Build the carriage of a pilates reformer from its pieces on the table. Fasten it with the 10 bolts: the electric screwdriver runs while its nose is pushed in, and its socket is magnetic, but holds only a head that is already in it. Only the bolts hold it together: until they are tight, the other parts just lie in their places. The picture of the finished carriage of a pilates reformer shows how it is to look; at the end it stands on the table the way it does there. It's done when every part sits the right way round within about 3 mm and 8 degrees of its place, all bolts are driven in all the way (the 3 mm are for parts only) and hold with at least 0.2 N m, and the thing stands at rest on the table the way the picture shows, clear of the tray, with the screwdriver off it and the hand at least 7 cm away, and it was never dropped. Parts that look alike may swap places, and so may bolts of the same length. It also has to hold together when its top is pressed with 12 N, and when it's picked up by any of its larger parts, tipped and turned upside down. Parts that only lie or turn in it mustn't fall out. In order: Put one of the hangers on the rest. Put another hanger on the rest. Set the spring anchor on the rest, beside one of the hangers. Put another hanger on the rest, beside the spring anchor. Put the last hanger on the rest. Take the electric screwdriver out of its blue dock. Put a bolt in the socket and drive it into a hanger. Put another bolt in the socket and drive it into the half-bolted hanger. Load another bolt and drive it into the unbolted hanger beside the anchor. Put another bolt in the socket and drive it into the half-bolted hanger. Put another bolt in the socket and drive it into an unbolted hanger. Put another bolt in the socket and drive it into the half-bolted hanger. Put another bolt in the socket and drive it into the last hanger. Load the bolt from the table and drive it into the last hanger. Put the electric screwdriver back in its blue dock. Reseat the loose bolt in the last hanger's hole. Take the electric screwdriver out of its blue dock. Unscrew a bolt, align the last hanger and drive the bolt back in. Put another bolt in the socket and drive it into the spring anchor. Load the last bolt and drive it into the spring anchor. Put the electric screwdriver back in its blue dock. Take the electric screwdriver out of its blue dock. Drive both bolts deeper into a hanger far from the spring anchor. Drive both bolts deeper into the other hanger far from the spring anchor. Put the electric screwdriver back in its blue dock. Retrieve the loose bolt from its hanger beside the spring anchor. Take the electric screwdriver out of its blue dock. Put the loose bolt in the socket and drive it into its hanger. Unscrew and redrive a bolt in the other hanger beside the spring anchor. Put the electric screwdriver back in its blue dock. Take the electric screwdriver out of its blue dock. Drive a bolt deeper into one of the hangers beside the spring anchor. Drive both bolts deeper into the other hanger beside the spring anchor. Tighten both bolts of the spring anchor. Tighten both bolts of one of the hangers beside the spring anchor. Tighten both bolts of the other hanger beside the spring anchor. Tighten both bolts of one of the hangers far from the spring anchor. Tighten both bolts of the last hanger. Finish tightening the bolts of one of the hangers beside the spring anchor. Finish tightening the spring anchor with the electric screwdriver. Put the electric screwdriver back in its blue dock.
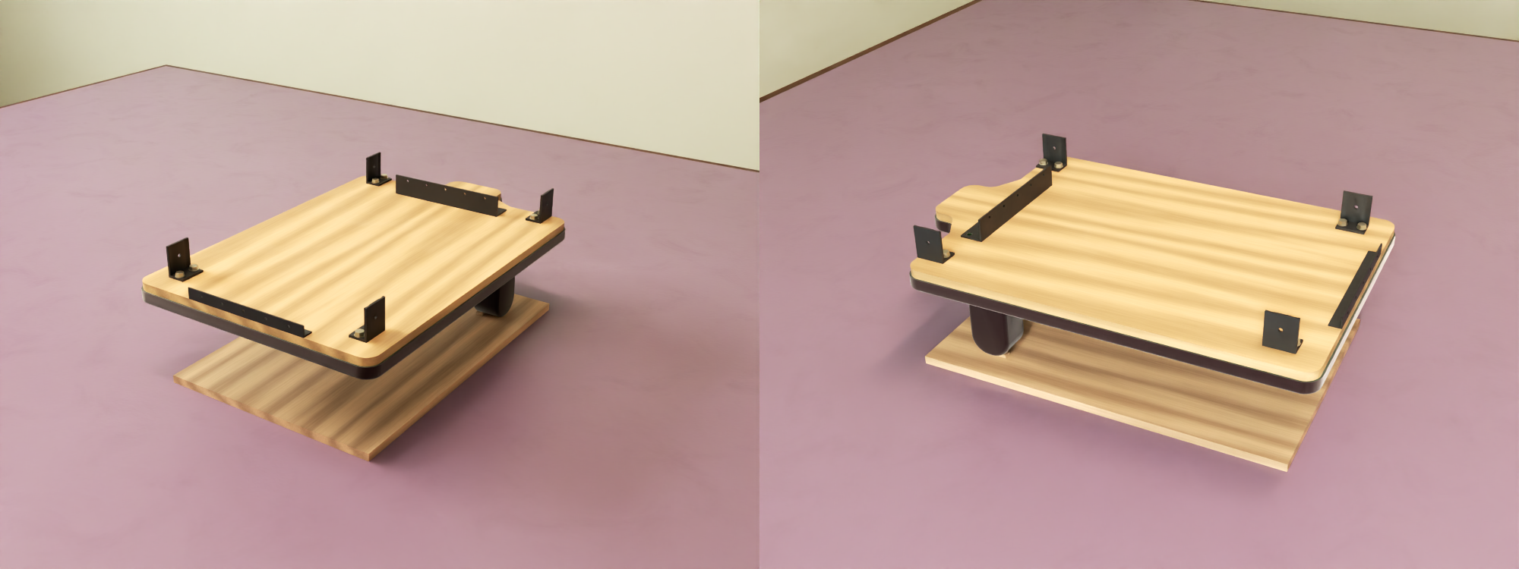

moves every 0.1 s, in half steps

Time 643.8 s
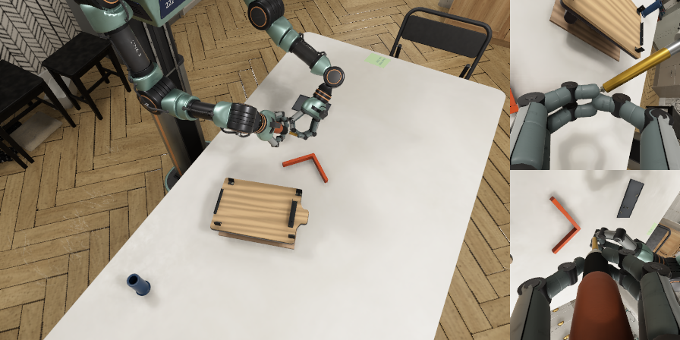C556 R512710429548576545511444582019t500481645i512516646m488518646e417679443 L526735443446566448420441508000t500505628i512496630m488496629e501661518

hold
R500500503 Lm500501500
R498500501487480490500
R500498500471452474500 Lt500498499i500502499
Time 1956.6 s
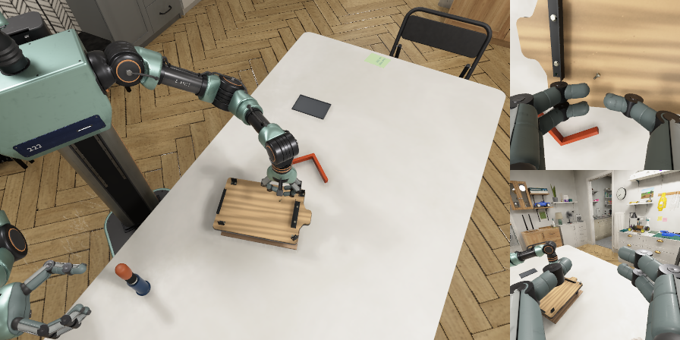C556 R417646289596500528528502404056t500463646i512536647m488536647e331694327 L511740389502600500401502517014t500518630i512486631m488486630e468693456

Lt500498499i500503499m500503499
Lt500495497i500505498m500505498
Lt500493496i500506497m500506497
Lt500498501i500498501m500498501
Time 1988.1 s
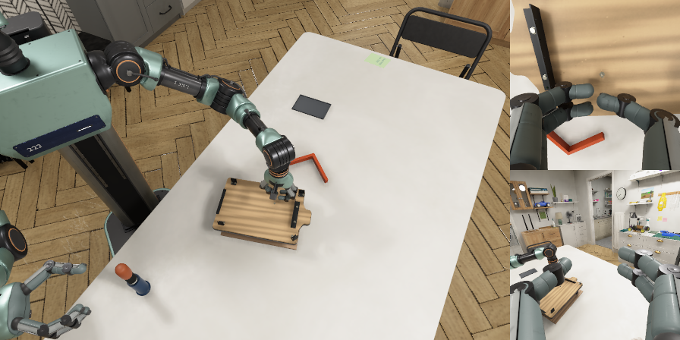C556 R417646289596500528528502404056t500463646i512536647m488536647e331694327 L508744388501600500405501530006t500512629i512489630m488489630e466696456

Li500496500
hold
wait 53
L494500499
L490504497
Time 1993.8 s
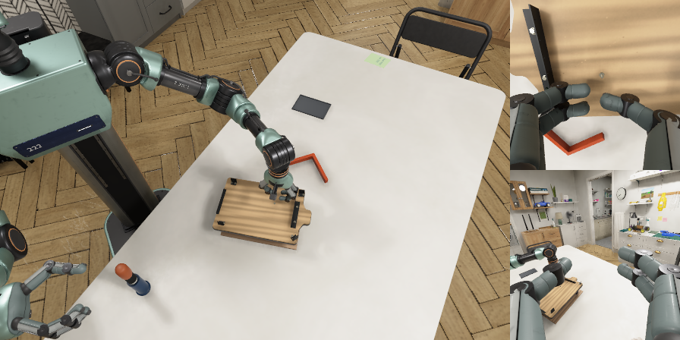C556 R417646289596500528528502404056t500463646i512536647m488536647e331694327 L508745388501600500405501530010t500514629i512487630m488487630e466696456

L485510493
L484514492
L487514492
L490512497
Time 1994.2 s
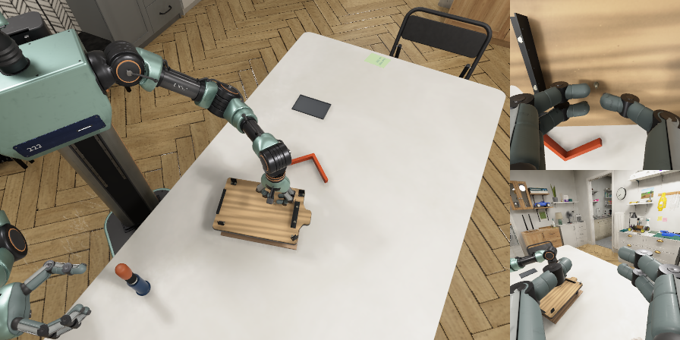C556 R417646289596500528528502404056t500463646i512536647m488536647e331694327 L506748386501600500405501530010t500514629i512487630m488487630e464699454

L494510499
L498508501
L500508503
L498508501
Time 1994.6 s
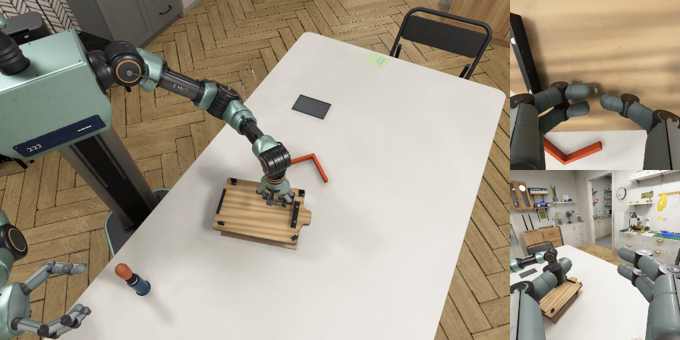C556 R417646289596500528528502404056t500463646i512536647m488536647e331694327 L506750386501600500405501530010t500514629i512487630m488487630e463700454

L498506501
L497504500
hold
hold
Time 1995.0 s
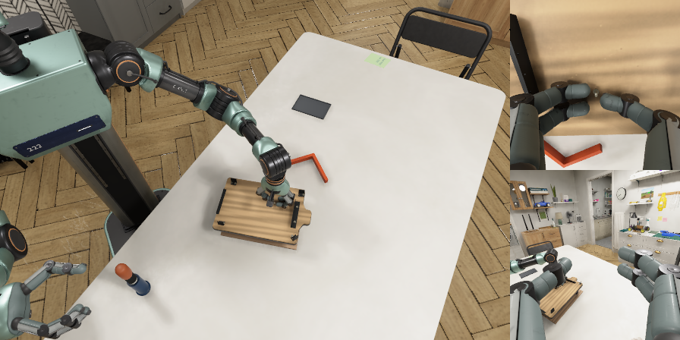C556 R417646289596500528528502404056t500463646i512536647m488536647e331694327 L506751386501600500405501530010t500514629i512487630m488487630e463700453

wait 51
L496498501
L496500501
L496500501
hold
hold
hold
hold
hold
hold
Lt500497500i500502500m500502500
Lt500494500i500505500m500505500
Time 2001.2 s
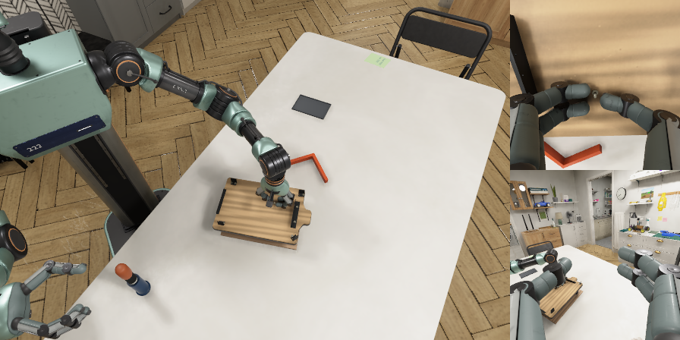C556 R417646289596500528528502404056t500463646i512536647m488536647e331694327 L505752386501600500405501530010t500514629i512487630m488487630e462701453

hold
Lt500496500i500505500m500505500
Lt500496500i500505500m500505500
Li500505500m500505500
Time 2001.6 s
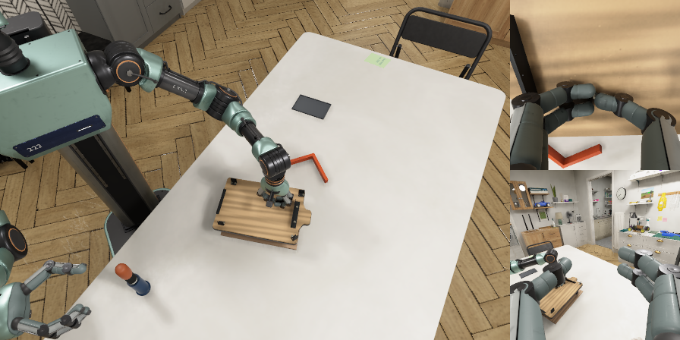C556 R417646289596500528528502404056t500463646i512536647m488536647e331694327 L505752386501600500405501530000t500508630i512493631m488493631e462701453

Lt500499499i500501499m500501499
Lt500497497i500503498m500503498
Lt500495497i500504498m500504498
hold
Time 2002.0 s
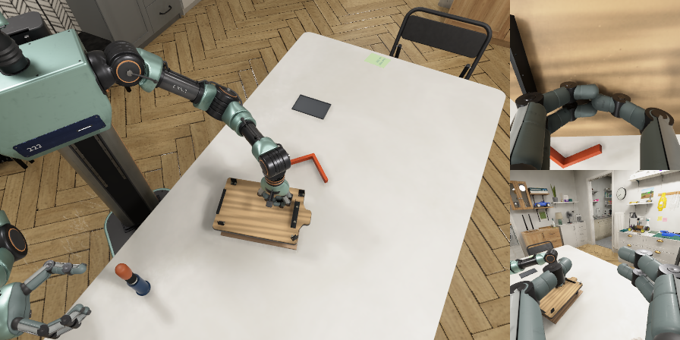C556 R417646289596500528528502404056t500463646i512536647m488536647e331694327 L505752386501600500405501530000t500504627i512496629m488496629e462701453

hold
Lt500499500
Lt500500501
Lt500501501i500500501m500500501
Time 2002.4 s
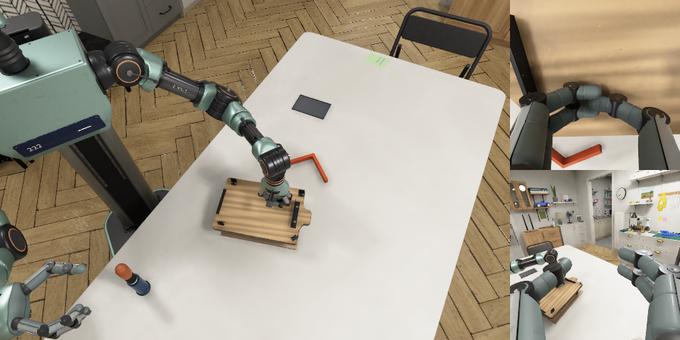C556 R417646289596500528528502404056t500463646i512536647m488536647e331694327 L505752386501600500405501530000t500502627i512499629m488499629e462701453

hold
Lt500501501i500499501m500499501
hold
Lt500501501
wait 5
L498496501
L498492501
L498490501
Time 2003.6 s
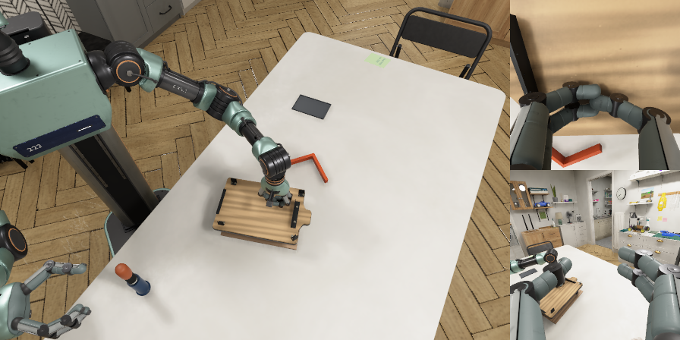C556 R417646289596500528528502404056t500463646i512536647m488536647e331694327 L506751386501600500405501530000t500503628i512498630m488498630e463701453

L496488501
L496484501
L497480502
L498478501
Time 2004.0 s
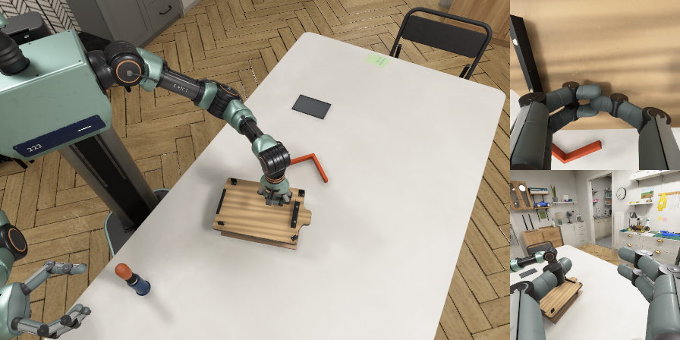C556 R417646289596500528528502404056t500463646i512536647m488536647e331694327 L505748386501600500405501530000t500503628i512498630m488498630e463699454

L498480501
L498486501
hold
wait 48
L497494502t500501500i500499500m500499500
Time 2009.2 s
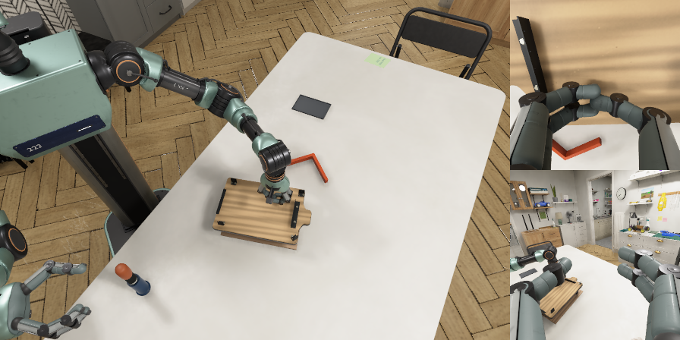C556 R417646289596500528528502404056t500463646i512536647m488536647e331694327 L506747386501600500405501530000t500503628i512498630m488498630e464698454

L497486502t500507501i500493501m500493501
L497480502t500515502i500486501m500486501
L497480500t500516501i500484501m500484501
L497484500
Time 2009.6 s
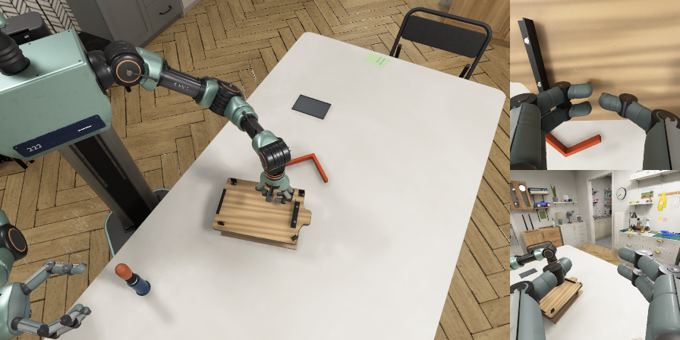C556 R417646289596500528528502404056t500463646i512536647m488536647e331694327 L505744386501600500405501530012t500516630i512487631m488487631e465697455

L498490501
hold
hold
hold
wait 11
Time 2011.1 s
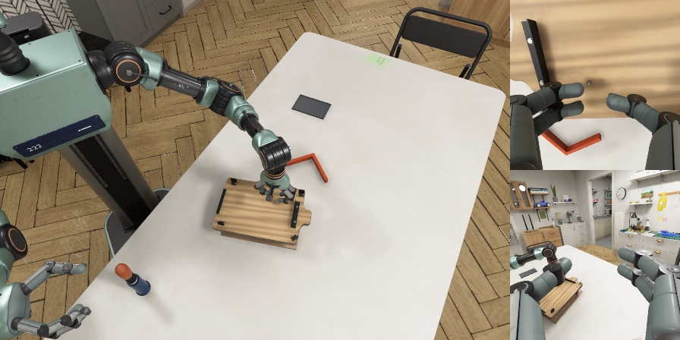C556 R417646289596500528528502404056t500463646i512536647m488536647e331694327 L506743386501600500405501530024t500521629i512480631m488480631e465697454

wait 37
L496496498
L493492488499502496500
L491484472497506492500
L488476450495510486500
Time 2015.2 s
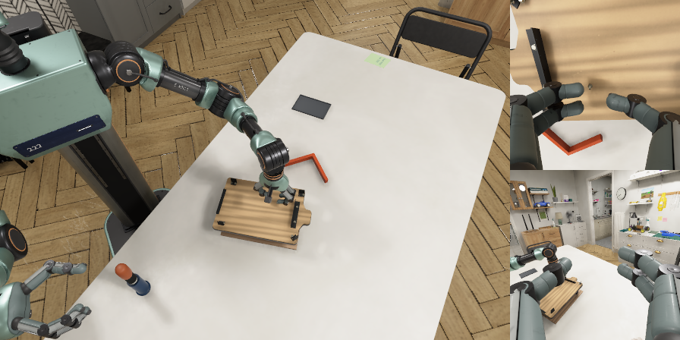C556 R418646289596500528528502404056t500463646i512536647m488536647e331694327 L505742383504600499405504531024t500521629i512480631m488480631e465698452

L483466430491514482500
L480454415489514476500
L480448413489514476500
L479454411493512480500
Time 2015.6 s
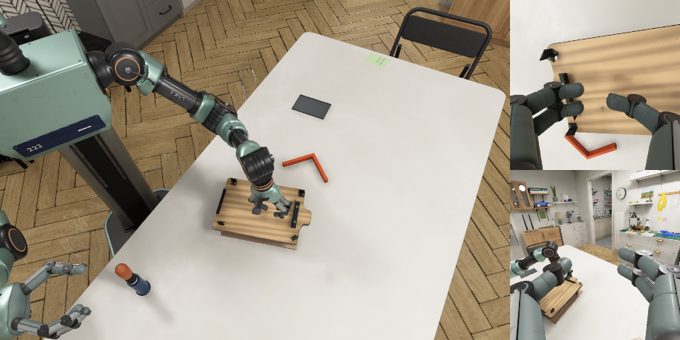C556 R417646289596500528528502404056t500463646i512536647m488536647e331694327 L502734367518598492410520540024t500521629i512480631m488480631e459705439

L477472412498510487500
L473494410505510494500
L466514411513514500500
L455522412519518506500
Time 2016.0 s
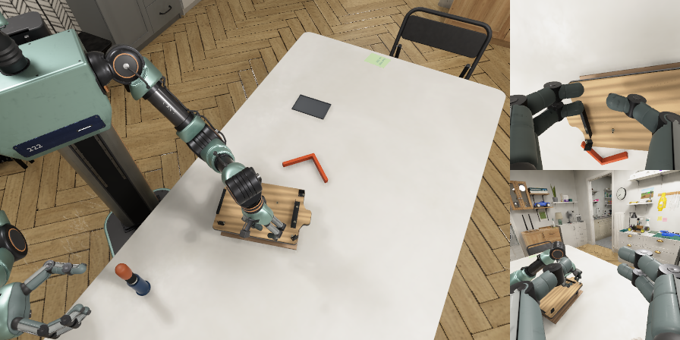C556 R417646289596500528528502404056t500463646i512536647m488536647e331694327 L497732348522597493415523547024t500521629i512480631m488480631e449709416

L442522411523522508500
L431516414525524507500
L426508420524526505500
L428502433522526503500
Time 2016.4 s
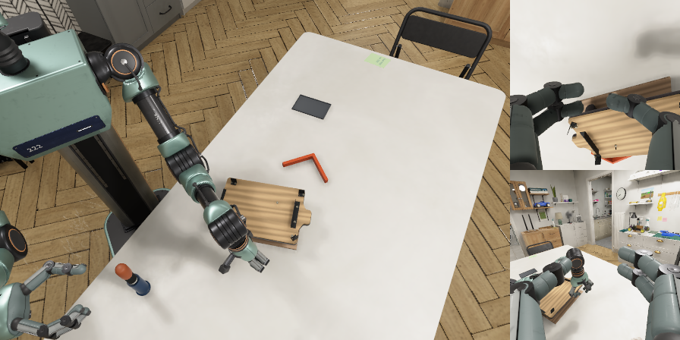C556 R417646288596500528528502404056t500463646i512536647m488536647e331694327 L484736331516598507423508564024t500521629i512480631m488480631e437703393

L439496448517524503500
L458494467511518502500
L474494482507510500500
hold
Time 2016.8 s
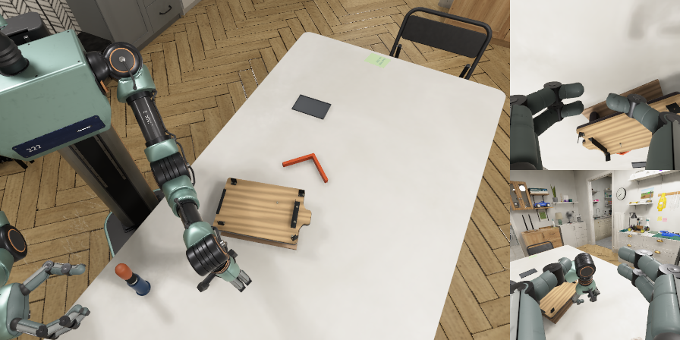C556 R417646288596500528528502404056t500463646i512536647m488536647e331694327 L475735323517598514432501574024t500521629i512480631m488480631e430697384

L496498501500502500500
hold
hold
hold
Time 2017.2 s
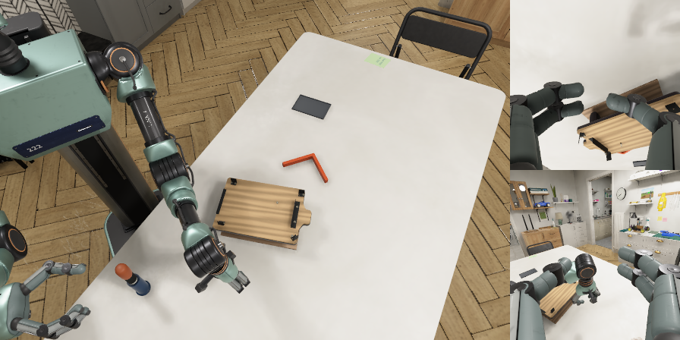C556 R417646288596500528528502404056t500463646i512536647m488536647e331694327 L474735322517598514433501574024t500521629i512480631m488480631e430697383

B500500503
B500500512
B500500527
B500500542
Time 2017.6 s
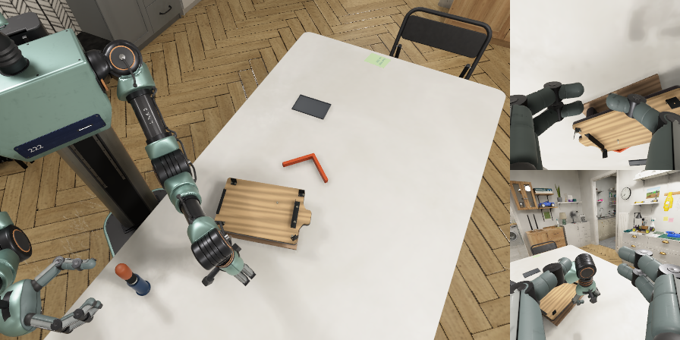C556 R424646292594500533533502406056t500463646i512536647m488536647e334694327 L479735329516597515429501571024t500521629i512480631m488480631e432697387

B500500554
B500500566
B500500574
L500498503 B500500576
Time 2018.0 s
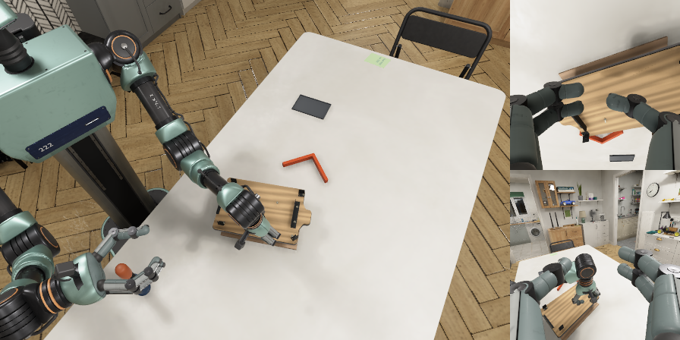C556 R448646310586500550550502414056t500463646i512536647m488536647e352694327 L496735357513598518417501556024t500521629i512480631m488480631e437697403

B500500576
B500500573
B500500567
B500500557
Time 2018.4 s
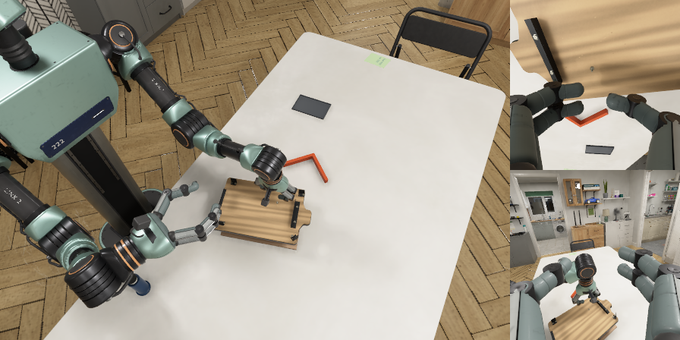C556 R470646334574500567567502426056t500463646i512536647m488536647e373694331 L507736389509598520408501538024t500521629i512480631m488480631e441697423

B500500546
B500500533
B500500517
B499494505
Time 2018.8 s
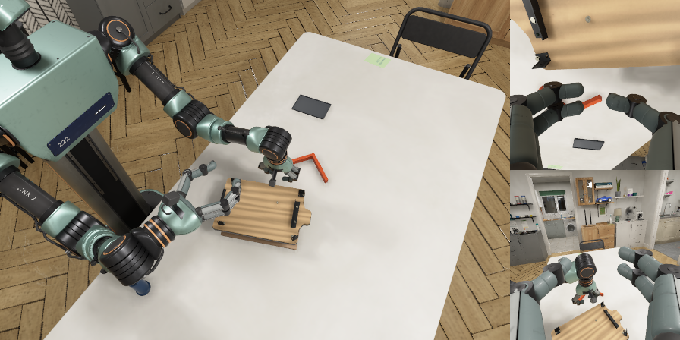C556 R477646345569500573573502431056t500463646i512536647m488536647e383694335 L510736402507598520405501531024t500521629i512480631m488480631e441697433

B498483500
B498473499
B498473499
B499484500
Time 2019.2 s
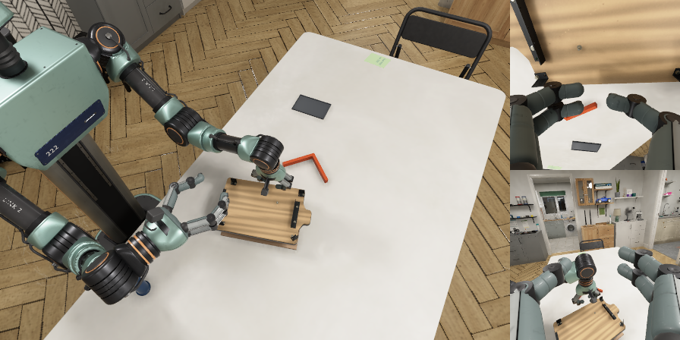C556 R470646335569500572572502431056t500463646i512536647m488536647e377694328 L503735393508597521405501531024t500521629i512480631m488480631e435697426

hold
hold
hold
hold
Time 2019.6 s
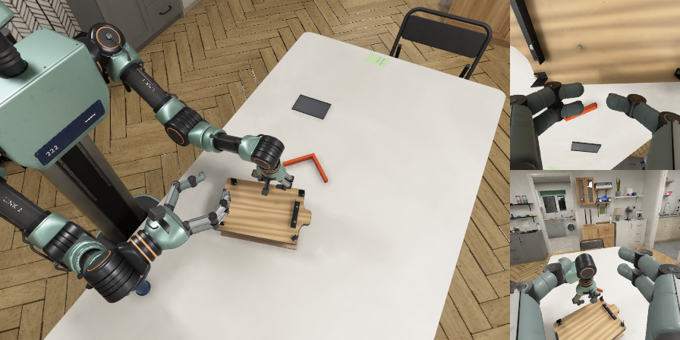C556 R472646338569501573573502431056t500463646i512536647m488536647e377694327 L505736395507598520405500531024t500521629i512480631m488480631e435697425

hold
hold
hold
hold
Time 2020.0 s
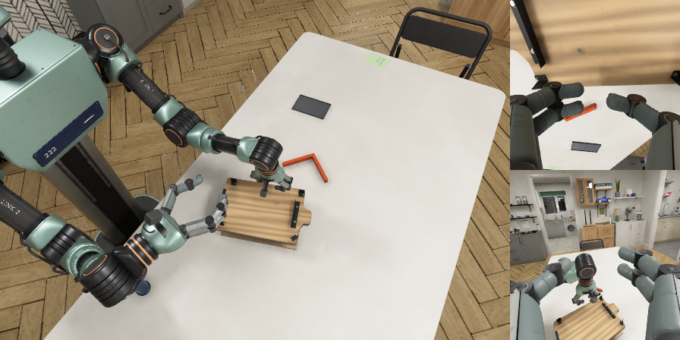C556 R471646336569500572572502431056t500463646i512536647m488536647e377694327 L504735394507598521405501531024t500521629i512480631m488480631e435697425

hold
hold
Lt500501500i500499500m500499500
L496502501t500508501i500492500m500492500
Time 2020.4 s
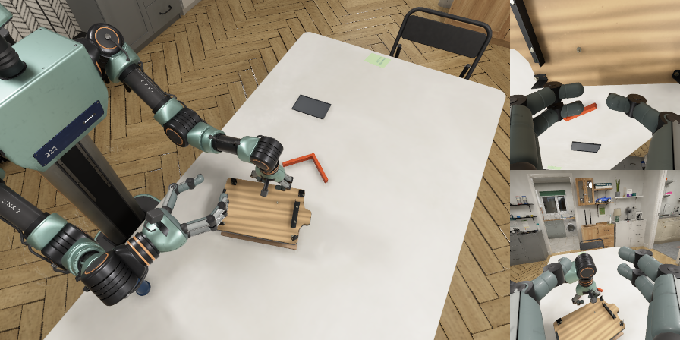C556 R471646336569500572572502431056t500463646i512536647m488536647e377694327 L504736394507598521405501531025t500521629i512480631m488480631e435697425

L498508504
L498516507t500506500
L499522508
L498524507499498498500
